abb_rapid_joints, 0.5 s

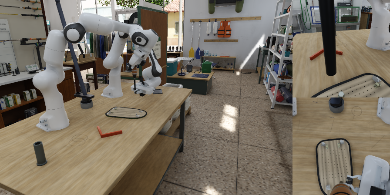R joints 20 20 22 88 15 100 40, 451 42 363, -57 -2 -82, -2 100 0, 33. L joints -2 23 15 136 82 78 23, 446 70 159, -26 -95 -15, -97 26 0, 2. Camera 1133 -1221 605, -40 86 -32, 91 42 -2
T_ROB_R: MoveAbsJ [19.8,20.1,21.8,88.2,14.6,99.8,40.1], vmax, fine, tool0;
T_ROB_R: g_MoveTo 32.8;
T_ROB_L: MoveAbsJ [-1.9,23.0,15.4,135.9,81.6,77.9,22.7], vmax, fine, tool0;
T_ROB_L: g_MoveTo 2.3;

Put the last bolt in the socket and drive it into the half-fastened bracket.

T_ROB_R: MoveAbsJ [19.8,20.1,21.8,88.2,14.6,99.9,40.1], vmax, fine, tool0;
T_ROB_R: g_MoveTo 22.8;
T_ROB_L: MoveAbsJ [-1.3,23.2,16.2,136.1,83.3,77.1,22.1], vmax, fine, tool0;
T_ROB_L: g_MoveTo 5.3;
